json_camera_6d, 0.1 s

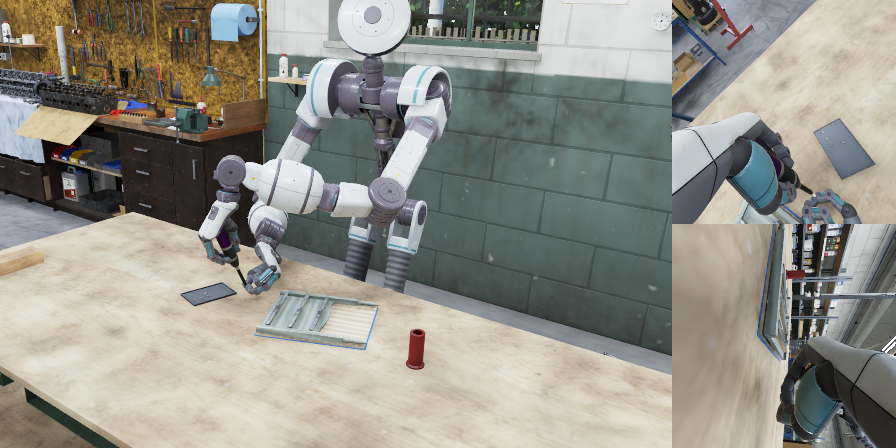R -268 208 1840, -60 69 -41, 64 10 -76, 0, tips 24 50 133, 28 65 135, 9 56 79. L -314 85 1749, 30 76 57, 67 -59 45, 23, tips 21 -30 153, 34 -72 154, 8 -75 154. Base. Camera 1608, 3 -94 -33
{"right": {"position": [-0.268, 0.208, 1.840], "rotation": [0.481, 0.718, 0.503, 0.641, 0.103, -0.761], "gripper": 0.000, "thumb": [0.024, 0.050, 0.133], "index": [0.028, 0.065, 0.135], "middle": [0.009, 0.056, 0.079]}, "left": {"position": [-0.314, 0.085, 1.749], "rotation": [-0.682, -0.250, 0.687, 0.669, -0.594, 0.448], "gripper": 0.023, "thumb": [0.021, -0.030, 0.153], "index": [0.034, -0.072, 0.154], "middle": [0.008, -0.075, 0.154]}, "base": [0.000, 0.000, 0.000]}

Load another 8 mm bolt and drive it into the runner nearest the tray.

{"right": {"position": [-0.268, 0.208, 1.840], "rotation": [0.481, 0.718, 0.503, 0.641, 0.103, -0.760], "gripper": 0.000, "thumb": [0.026, 0.061, 0.126], "index": [0.029, 0.058, 0.132], "middle": [0.009, 0.056, 0.078]}, "left": {"position": [-0.318, 0.081, 1.744], "rotation": [-0.689, -0.244, 0.683, 0.662, -0.594, 0.457], "gripper": 0.008, "thumb": [0.025, -0.067, 0.141], "index": [0.030, -0.055, 0.147], "middle": [0.007, -0.057, 0.145]}, "base": [0.000, 0.000, 0.000]}
